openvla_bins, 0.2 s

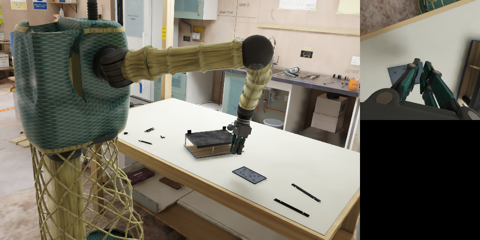R 280 151 1592, -17 93 32, -21 -35 91, 12. Base. Camera 800, 4 -94 -34

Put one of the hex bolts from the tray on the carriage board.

141 147 121 126 152 138 27 128 128 128
